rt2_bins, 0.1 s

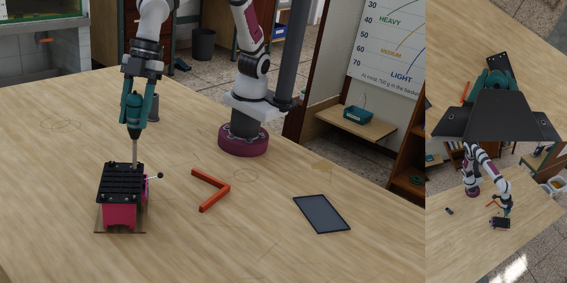R 505 95 272, 31 15 -94, 46 -89 1, 37. Camera 973 785 699, -63 -60 -49, -72 68 9

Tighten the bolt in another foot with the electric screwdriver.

0 136 137 126 128 128 128 169
